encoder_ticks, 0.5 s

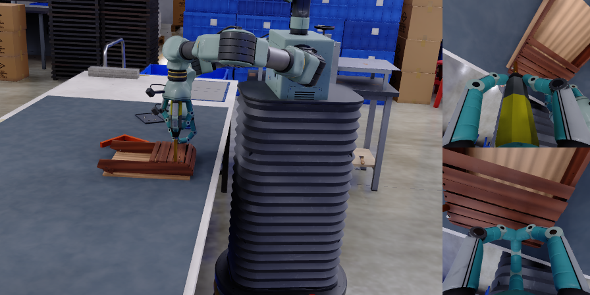R joints 76 3 -85 93 -138 108 -14, 432 98 74, 1 11 -99, -36 -93 -11, 0, tips 0 -6 132, 5 3 132, -6 3 131. L joints 111 46 -112 113 -108 94 -1, 451 229 177, 1 1 -100, 81 -59 0, 27, tips 0 20 144, 18 -13 145, -18 -11 145. Torso joints 310. Base. Camera 482 1782 652, -11 -94 -33, -99 10 5
2917,2080,1084,3109,473,3279,1885,0,0,-6,132,5,3,132,-6,3,131,3312,2569,778,3338,817,3122,2041,27,0,20,144,18,-13,145,-18,-11,145,310,0,0,2048

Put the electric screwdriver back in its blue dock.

2918,2078,1084,3103,474,3279,1881,0,0,0,127,-4,-2,124,3,-2,124,3285,2572,769,3338,806,3100,2048,12,0,-6,130,-14,9,120,15,8,120,309,0,0,2048
